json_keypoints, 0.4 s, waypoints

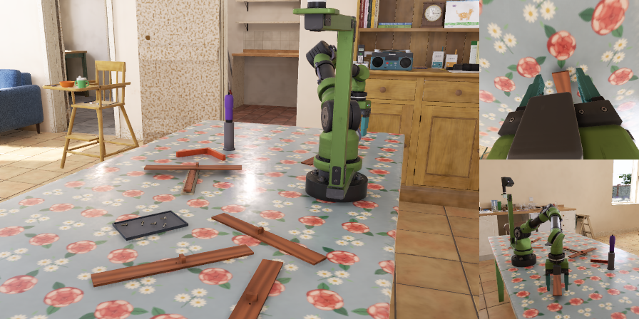R 14 -538 69, 1 0 -100, -92 39 -1, 66. Camera -163 1224 426, 33 -90 -27, -94 -35 0
{"arm": {"points": [13.4, -538.7, 188.9, 53.8, -555.0, 69.2, -24.9, -521.5, 68.6]}}

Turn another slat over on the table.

{"arm": {"points": [14.7, -531.3, 144.6, 54.9, -548.4, 25.0, -23.4, -514.0, 24.3]}}
